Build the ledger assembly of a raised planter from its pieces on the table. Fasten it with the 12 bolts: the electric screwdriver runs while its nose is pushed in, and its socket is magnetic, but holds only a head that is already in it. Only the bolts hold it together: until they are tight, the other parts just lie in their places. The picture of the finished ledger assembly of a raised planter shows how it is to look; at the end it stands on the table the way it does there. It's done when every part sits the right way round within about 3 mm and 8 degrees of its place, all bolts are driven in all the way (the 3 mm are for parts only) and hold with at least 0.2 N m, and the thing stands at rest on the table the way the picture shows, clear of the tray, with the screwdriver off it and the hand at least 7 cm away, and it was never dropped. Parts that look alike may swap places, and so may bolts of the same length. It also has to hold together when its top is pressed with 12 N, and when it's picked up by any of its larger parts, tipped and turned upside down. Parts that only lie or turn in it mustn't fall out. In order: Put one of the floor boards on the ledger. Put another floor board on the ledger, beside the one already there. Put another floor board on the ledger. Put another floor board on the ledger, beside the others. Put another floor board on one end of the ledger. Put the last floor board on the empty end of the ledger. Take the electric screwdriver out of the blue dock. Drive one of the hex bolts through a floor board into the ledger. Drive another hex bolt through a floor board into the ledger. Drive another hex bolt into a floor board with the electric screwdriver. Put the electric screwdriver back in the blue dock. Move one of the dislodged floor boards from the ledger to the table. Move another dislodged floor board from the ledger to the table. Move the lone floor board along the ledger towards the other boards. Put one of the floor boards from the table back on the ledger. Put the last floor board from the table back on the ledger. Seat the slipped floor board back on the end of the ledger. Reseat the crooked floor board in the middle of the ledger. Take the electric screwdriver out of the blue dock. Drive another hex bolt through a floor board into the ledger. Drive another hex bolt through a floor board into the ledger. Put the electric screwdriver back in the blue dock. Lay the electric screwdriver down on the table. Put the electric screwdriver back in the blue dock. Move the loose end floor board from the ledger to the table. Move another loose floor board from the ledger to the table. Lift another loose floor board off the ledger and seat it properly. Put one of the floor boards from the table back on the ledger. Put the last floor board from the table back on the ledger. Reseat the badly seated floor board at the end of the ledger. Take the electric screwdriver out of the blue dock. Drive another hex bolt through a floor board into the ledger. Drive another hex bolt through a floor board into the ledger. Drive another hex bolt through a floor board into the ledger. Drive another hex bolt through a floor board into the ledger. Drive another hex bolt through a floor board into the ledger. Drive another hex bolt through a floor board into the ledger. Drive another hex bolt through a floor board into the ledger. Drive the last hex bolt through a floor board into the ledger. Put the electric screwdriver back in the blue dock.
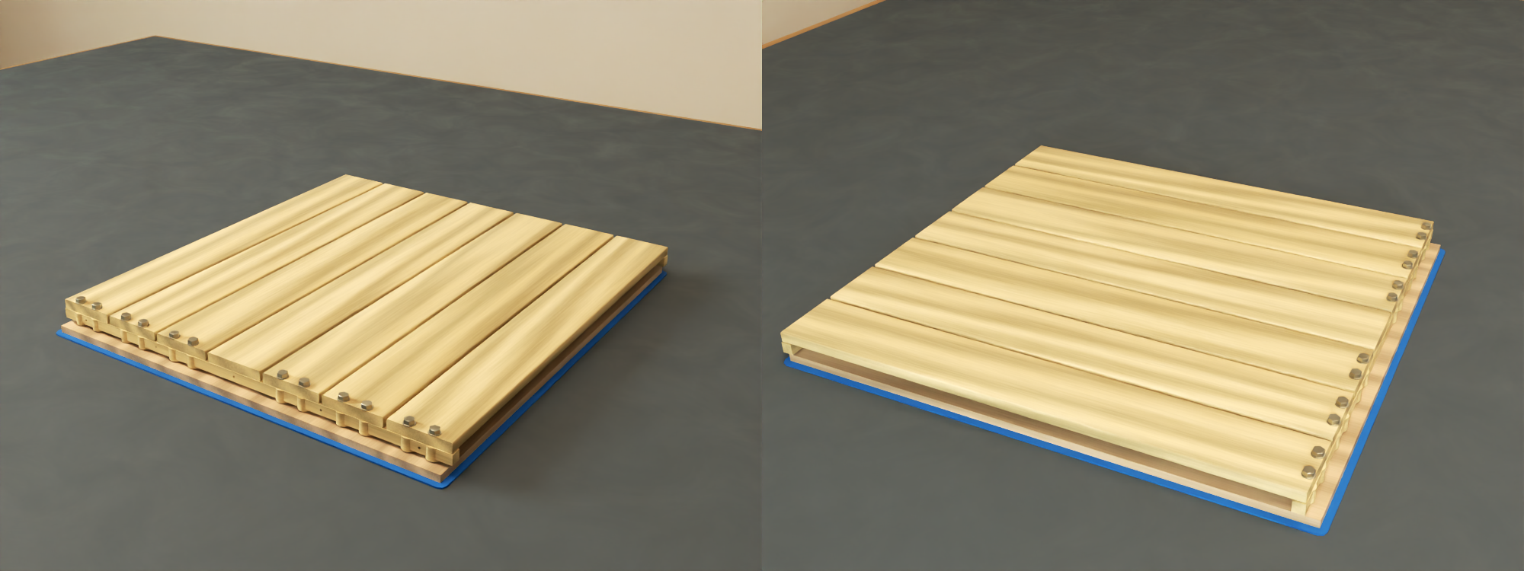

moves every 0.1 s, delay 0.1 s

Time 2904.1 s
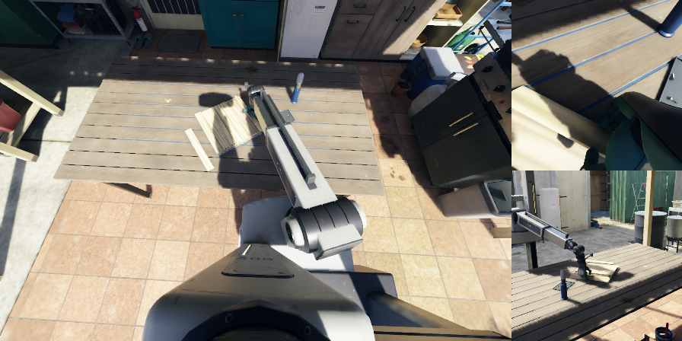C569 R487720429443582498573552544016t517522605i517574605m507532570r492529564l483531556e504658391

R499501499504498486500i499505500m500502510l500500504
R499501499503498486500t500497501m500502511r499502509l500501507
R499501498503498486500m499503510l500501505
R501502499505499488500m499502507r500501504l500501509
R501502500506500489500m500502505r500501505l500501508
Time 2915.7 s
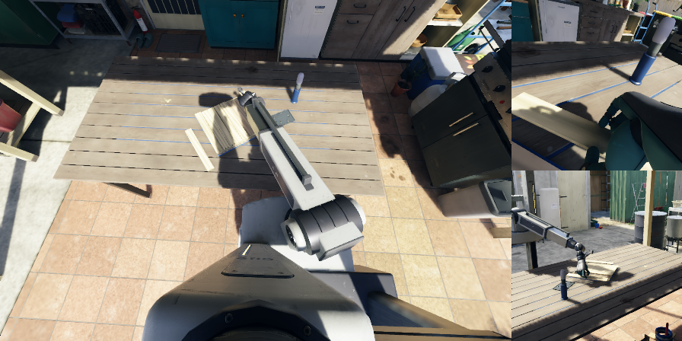C569 R495712435472592527584510554013t517525604i517572605m507533570r492529564l483531556e496657381

R478487486500500503500
R472493481500500503500
R468499479500501503500
R471505480500501504500
R476510483t501508498
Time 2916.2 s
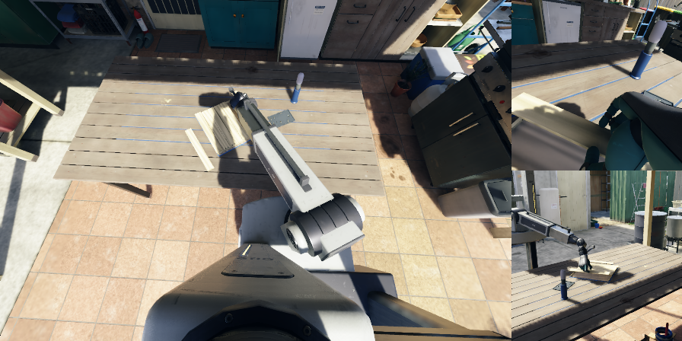C569 R481709426468590528584514553013t517525604i517572605m507533570r492529564l483531556e486655372

R484513488500500502500
R490515493
R497512497499500501500t500508497
hold
R501500500
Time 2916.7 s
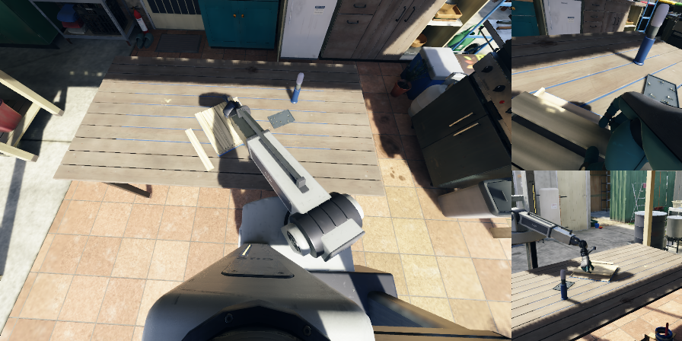C569 R475716421465590528583516553013t517524605i517572605m507533570r492529564l483531556e482660369

hold
hold
hold
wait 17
R499501501
R499503502
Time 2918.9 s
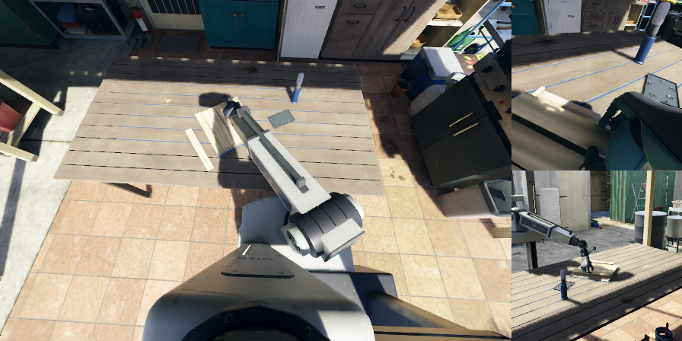C569 R474716421465590527583516553013t517524605i517572605m507533570r492529564l483531556e482660369

R499504502499500500500
R499504502
R499504502
R500504501
R500503501
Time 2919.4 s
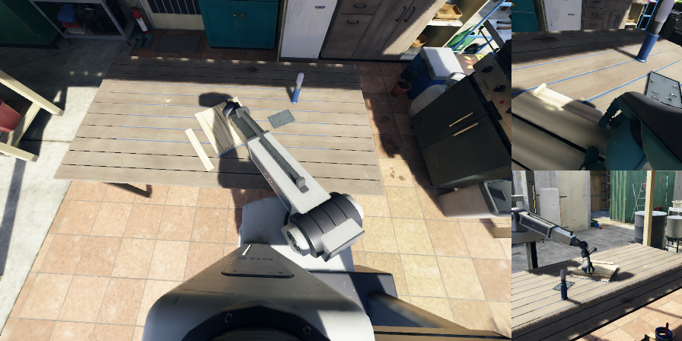C569 R473718421465590527583517553013t517524605i517572605m507533570r492529564l483531556e481662370

R501502502
R501502502
R500502501
Ri502491496
hold
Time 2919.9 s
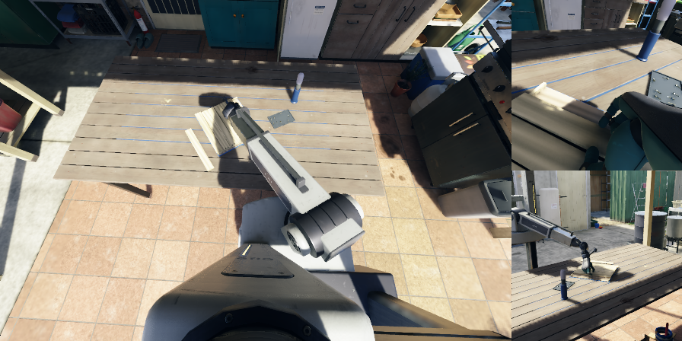C569 R473719422465590527583516553013t517524605i517572605m507533570r492529564l483531556e481662371

R501501500
hold
Rt499508497
hold
hold
hold
hold
hold
hold
hold
hold
hold
hold
hold
hold
hold
hold
hold
hold
Rt500508497
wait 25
R501498500
R501497499
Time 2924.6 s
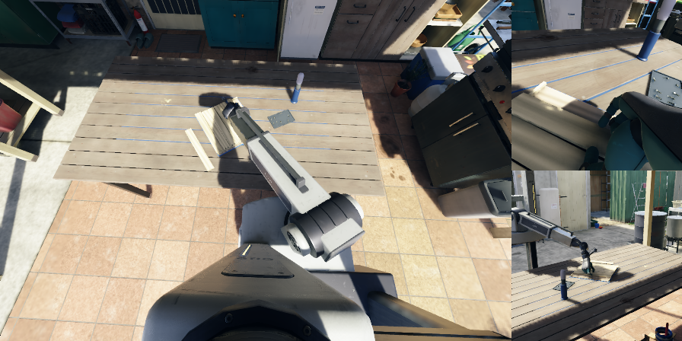C569 R473719422465590527583517553013t518524605i518572605m507533570r492529564l483531556e481662370

R501498499500501500500
R501499499
R502499500500501500500i501492497
R502499500
R501500500500501500500
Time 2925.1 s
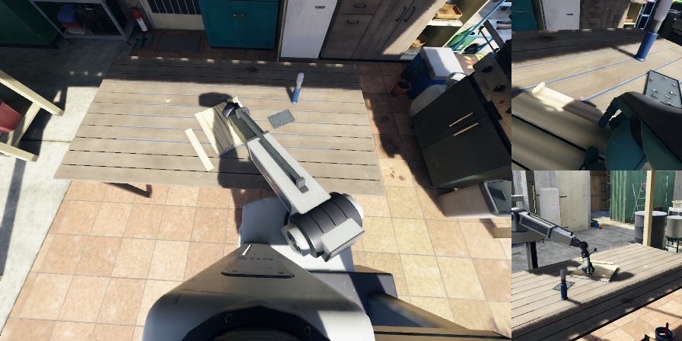C569 R474718421466590527584516552013t517524605i518572605m507533570r492529564l483531556e481662370

R500502500
R501502501
R501502501
hold
hold
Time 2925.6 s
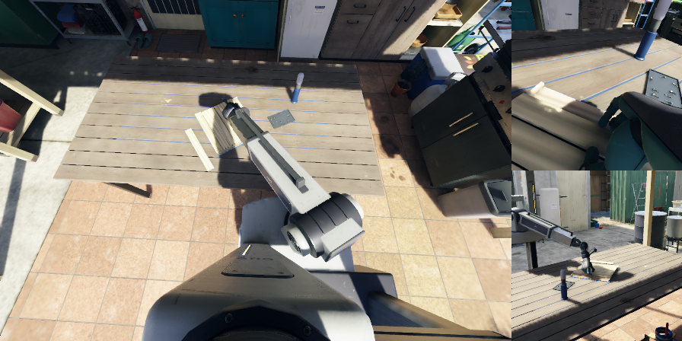C569 R474719421466590528584516551013t517524605i518572605m507533570r492529564l483531556e480663370

hold
hold
hold
hold
hold
hold
Rt500509497
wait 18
Rt500508497
Rt500504499i500497499r500500499
Rt500499500i500501500r500500501l500500501
Rr499500500l500500499
Ri500501500r500500499l500500499
Rt500498500i500502500m500500502r500500501l500500502
Rt499496501i499503500l500500502
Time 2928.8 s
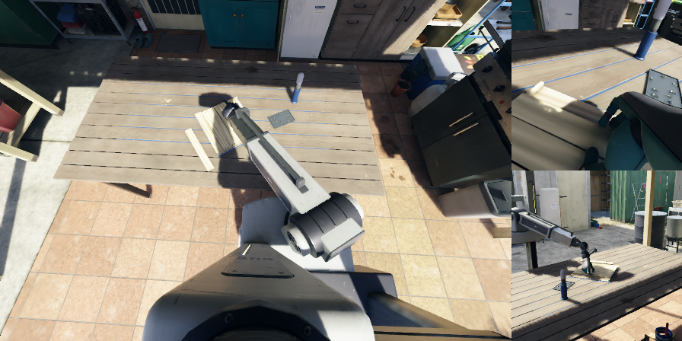C569 R474719421466590527584516551015t517523605i518573604m507532571r492529565l483531557e480663370

Rt499495502i499506500m500501506r500500503l500500504
Ri499504501m500502509r500499505l500500507
Rm500502511r500499506l500500505
Rm499502508r499502508l499501508
Rm499502506l499501505
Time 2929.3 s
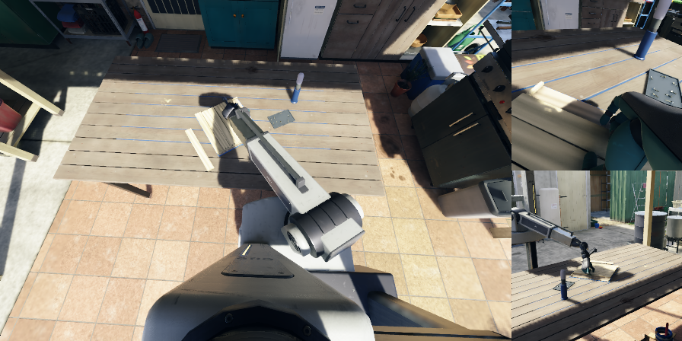C569 R474719421466590527584516551023t516518607i517578605m506535583r492529573l482532565e480663370

Rm500502504r499503505l500501506
R501497501m500501503r500501503l500501502
R502493500l500500503
R502488500r500500501l500500502
R501484500
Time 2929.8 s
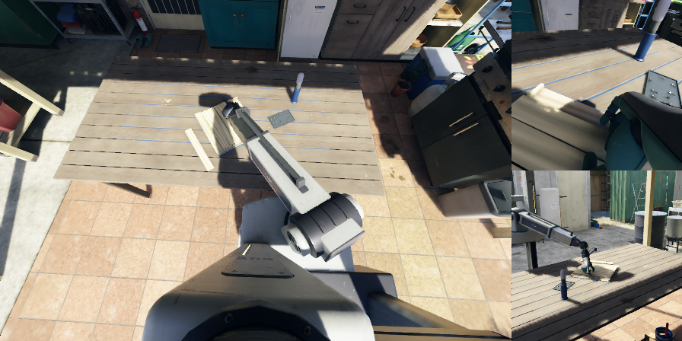C569 R474717421466590527584516551024t516518607i517578605m506536587r492531578l482532570e481660370

R500487501
hold
hold
hold
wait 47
R503498498498500500500t500499500i500501500
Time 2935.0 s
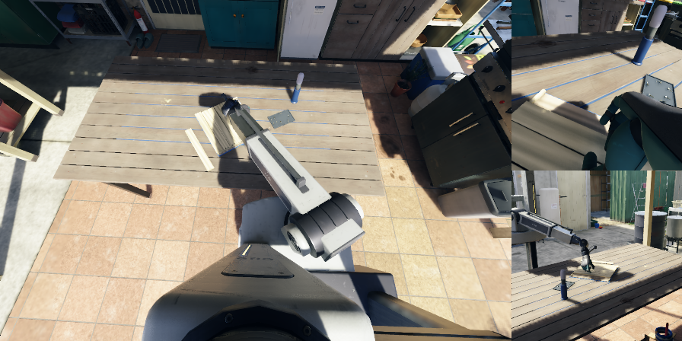C569 R474713421466590527584516551024t516518607i517578605m506536587r491531578l482532570e481657370

R509495493496499498500
R515493487494499495500
R520494482491498492500
R523496478488498491500
R525496474486498490500
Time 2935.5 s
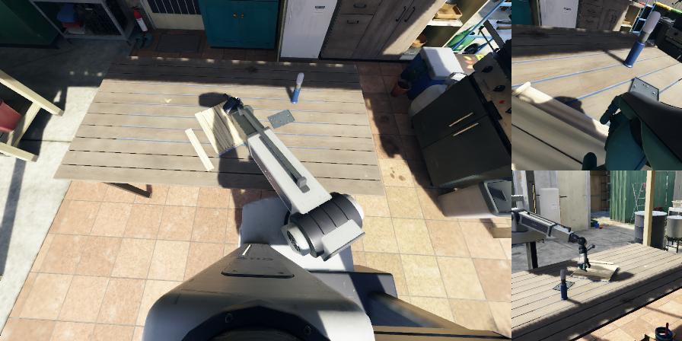C569 R482711413475596514585514551025t517517607i517579605m506536587r491531578l482532570e484653367

R527497472485498489500
R529499471485498489500
R529501471485498489500
R527503472485498489500
R526505472485498489500
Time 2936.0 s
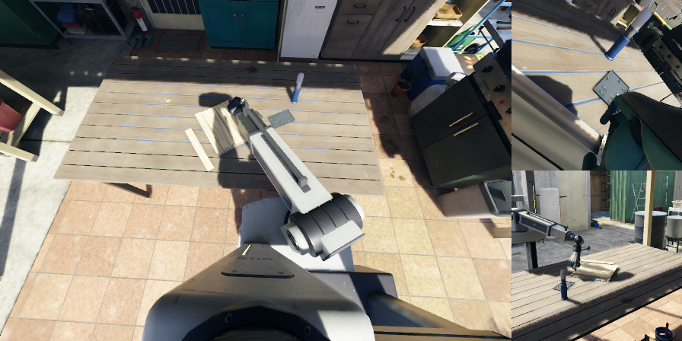C569 R497711396495599487585511551025t517517607i517579605m506536587r491531578l482532570e489651364

R526506470485498489500
R526507470485498489500
R523509473486499490500
R519510479489499492500
R515512484493499495500
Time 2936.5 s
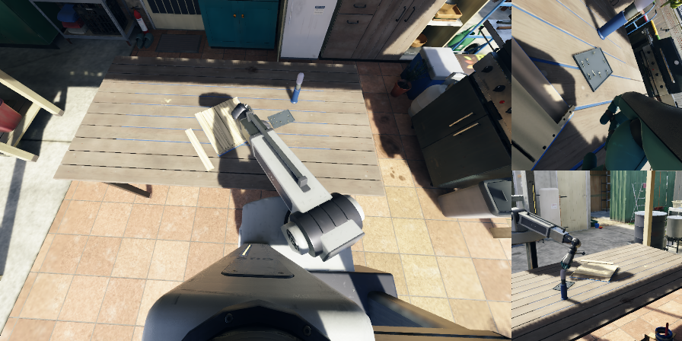C569 R510715380513592464585508551025t517517607i517579605m506536587r491531578l482532570e493656360

R509510491497500497500
R505506496
hold
hold
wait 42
R496497498500499501500
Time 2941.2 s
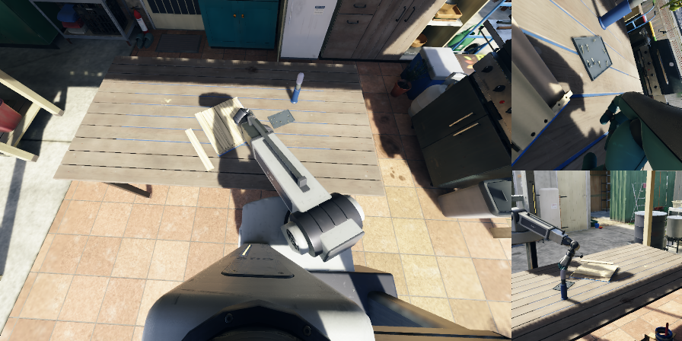C569 R513717377515591462586507551025t517517607i517579605m506536587r491531578l482532570e494659359

R489493494501498501500
R482491490503497502500
R477492488505495503500
R470494483506494504500
R463496477506493505500
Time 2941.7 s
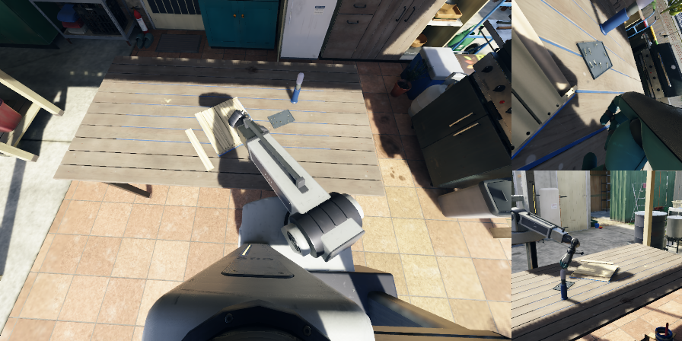C569 R503714373515594468582507557025t517517607i517579605m506536587r491531578l482532570e486655348

R461497473506493506500
R461497472506492507500
R462499472506492507500
R460502471506492507500
R462504472506493507500
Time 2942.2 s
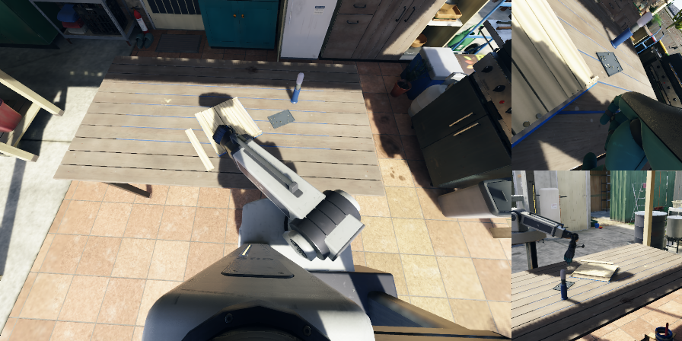C569 R479713357508598483571507570025t517517607i517579605m506536587r491531578l482532570e475652327

R464505473505493507500
R469506475504493507500
R474508477504494506500
R481511481503496505500
R487513487501498503500
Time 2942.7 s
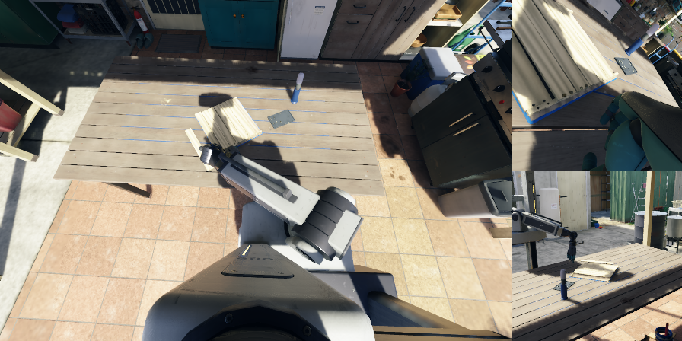C569 R464716344500600492562506578025t517517607i517579605m506536587r491531578l482532570e469655310

R492510493
hold
hold
hold
hold
hold
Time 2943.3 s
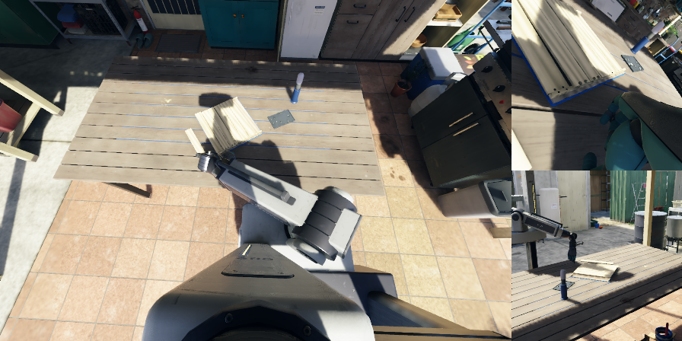C569 R461720341498600492561507579025t517517607i517579605m506536587r491531578l482532570e467657309

hold
R501500500
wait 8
R498498503500500501500
R493494506501501502500
R487491511503504503500
R479491516504506505500
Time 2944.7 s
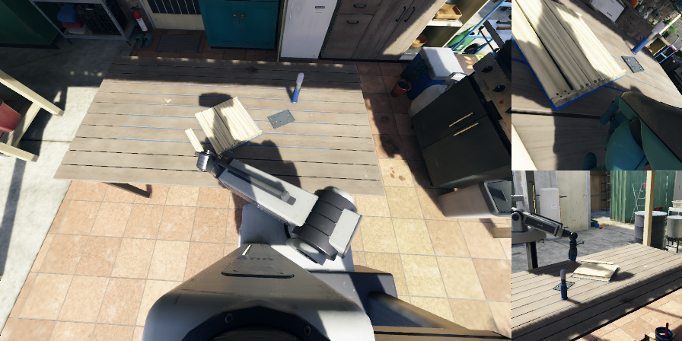C569 R457717345495600495564507576025t517517607i517579605m506536587r491531578l482532570e465656310

R472493520505507507500
R467496523507509508500
R463498525508510508500
R460499525509510508500
R459500523509509507500
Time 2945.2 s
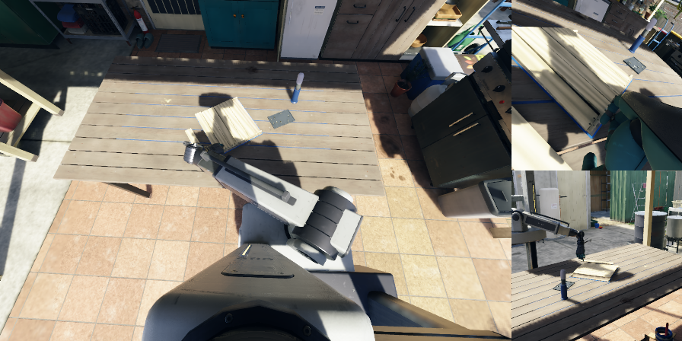C568 R441711361483598509575507566025t517517607i517579605m506536587r491531578l482532570e451651322

R460501521508509507500
R464502520508509507500
R470502519508508506500
R476503516506506505500
R482504513504504503500
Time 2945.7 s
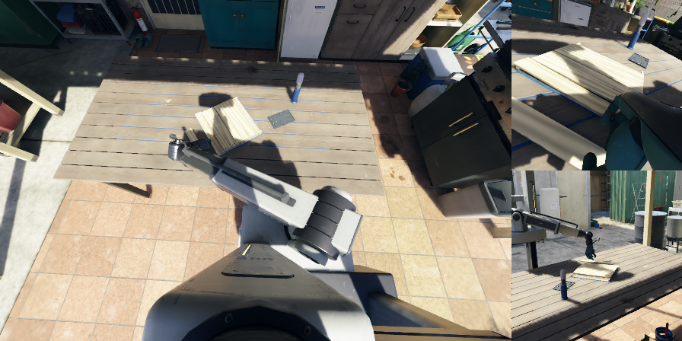C568 R422712371475593526584507554025t517517607i517579605m506536587r491531578l482532570e434656328

R489504508503502502500
R495502504
hold
hold
hold
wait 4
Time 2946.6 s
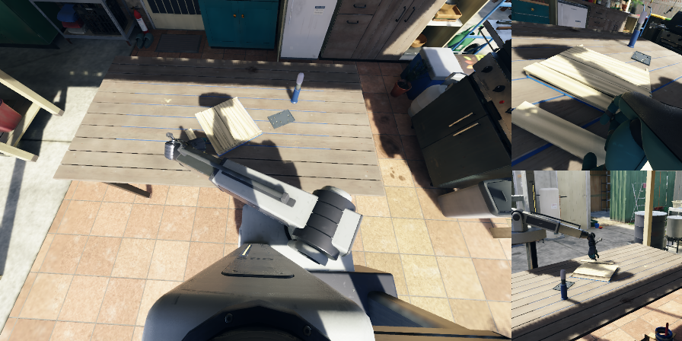C568 R419713374474592529584507553025t517517607i517579605m506536587r491531578l482532570e431657330

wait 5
R501503500
R500507500
R499510500499501500500
R499510499
R500509499
R501506500
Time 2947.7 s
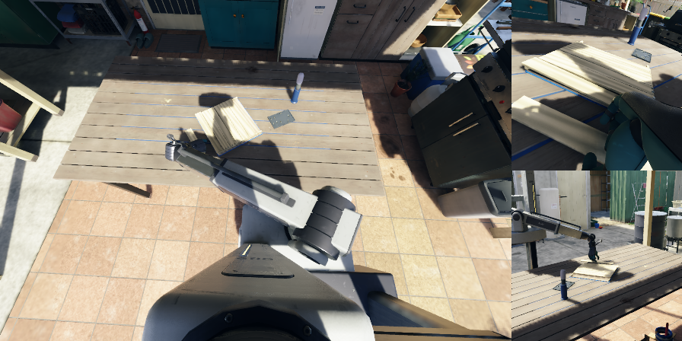C568 R419717373475593528585507552025t517517607i517579605m506536587r491531578l482532570e430661330

R501505501
R500504502
R500503501
Ri499500500
hold
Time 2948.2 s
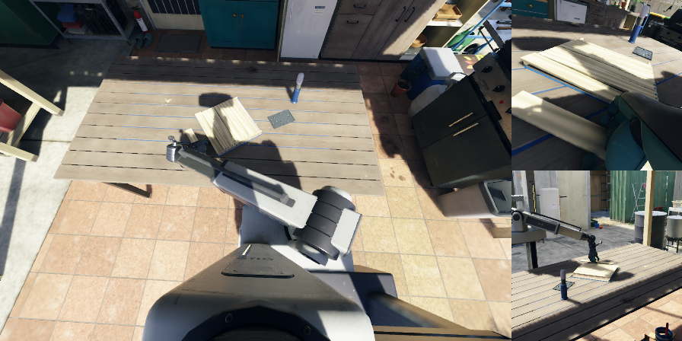C568 R418719373475593528585507552025t517517607i517578605m506536587r491531578l482532570e430663330

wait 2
R501501501500500501500
hold
Ri499501501
Ri499501501
Rt500503499i500497501
R500502500t500504498i500496501
Rt500504498i500496501
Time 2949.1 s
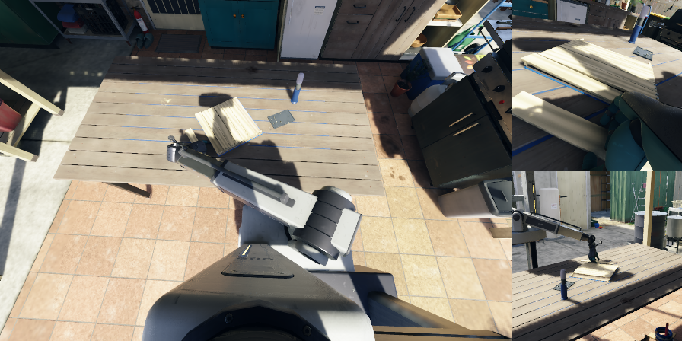C568 R419719373475592529585507552022t517520606i516577605m506536587r491531578l482532570e430663330

Rt500504498i500495500
R500502500t501504499i501495500
Rt501505499
Rt500501500i500500501
Rt500504499i500497499m500500499r500500498l500500499
Rt500507498i500493498m500498496r500499496l501499496
Rt501508497i501491497l502499496
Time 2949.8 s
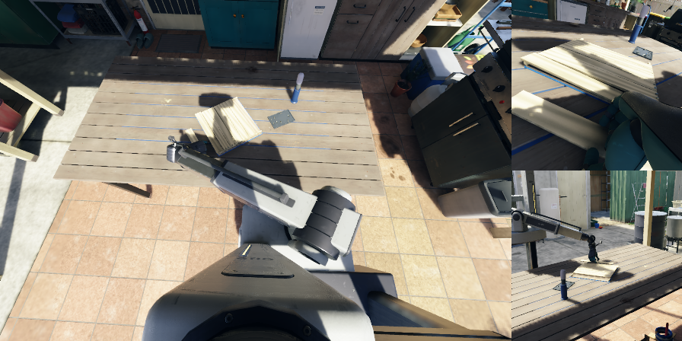C569 R416724368474592528584507553016t517523604i517573604m506536585r491531577l482532569e427668325

Ri501492498m500498496r500499496l502499496
R501502501t500509498i501492498m500498496r500499496l502500496
Rm501499496r500499496l501499496
R501503501m501499496r500499496l501499496
Rm500499496r500499496l500499496
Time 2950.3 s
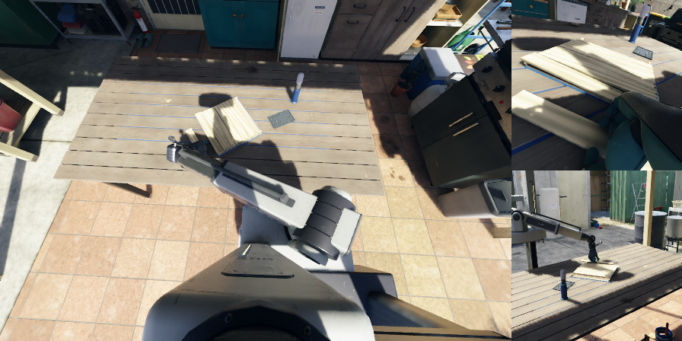C568 R418719373474592529585508552014t517523604i517572604m507533578r492529570l484530561e430663330

Rm500499496r500499496
Rm500499496r500499496
Rt501509497m500499496r500500496l500501498
Rm500500496r500500496
hold
R501500501m500501498r500500497
R501497501m500501498
R501494501
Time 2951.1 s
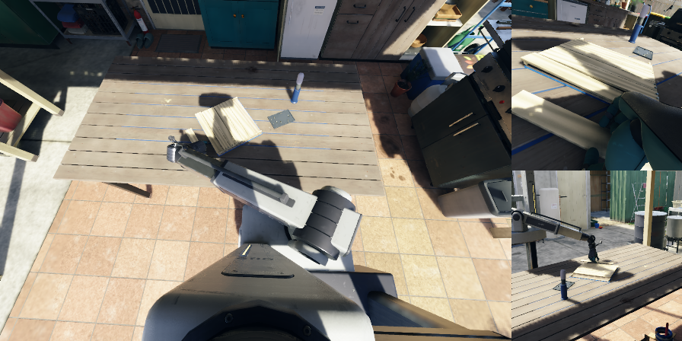C568 R418719373474592528585507552013t517523604i517571604m507532571r492529565l483531557e430663330

R500492501i501495499
R500489500t500509497i501492498
R501486499
R502484500i501491497
R502484501
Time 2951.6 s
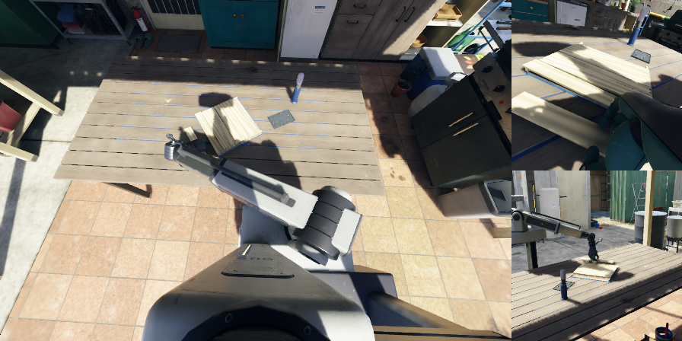C568 R419713373474592528585508552013t517525604i517572605m507533570r492529565l483531557e430657329

R501489501
R501495501
hold
R501500501
hold
hold
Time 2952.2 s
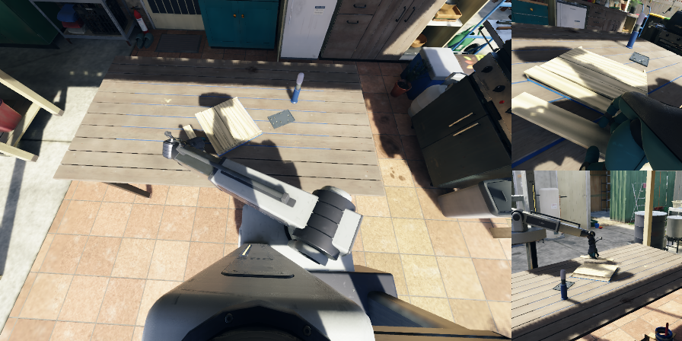C568 R419710373474592528585508552013t517525604i517572605m507533570r492529565l483531557e431655329

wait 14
Ri502490496
R501499501
R505495506
R510491512
R518489519
R525489527500501501500
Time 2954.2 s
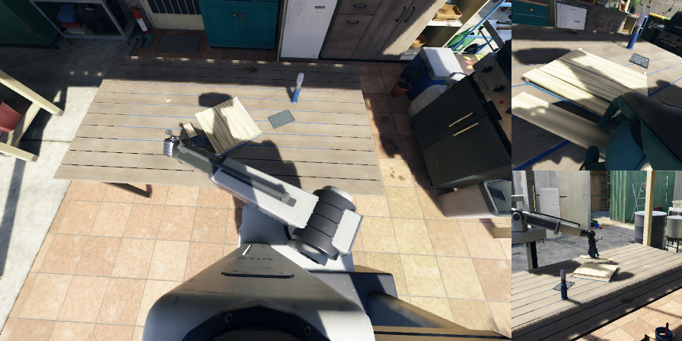C568 R422707376474592528585508552013t517525604i517572605m507533570r492529565l483531557e435652333

R530491532
R534494535500500501500
R536496537500500502500
R536497537
R537498537501501501500
